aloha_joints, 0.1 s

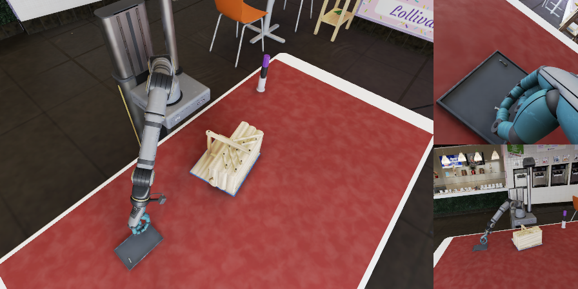R joints 36 61 -21 70 11 17 44, 457 -469 25, 26 7 -96, 4 -100 -7, 0, tips 15 33 90, 16 44 92, 5 36 58. Torso joints 516. Base. Camera 858 -544 946, -40 46 -79, 74 67 1
[0.620, 1.073, -0.368, 1.225, 0.185, 0.296, 0.768, 0.00, 0.015, 0.033, 0.090, 0.016, 0.044, 0.092, 0.005, 0.036, 0.058, 0.516, 0.000, 0.000, 0.000]

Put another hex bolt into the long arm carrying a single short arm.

[0.582, 0.965, -0.382, 1.296, 0.159, 0.344, 0.738, 0.00, 0.016, 0.035, 0.089, 0.016, 0.043, 0.091, 0.005, 0.037, 0.058, 0.517, 0.000, 0.000, 0.000]
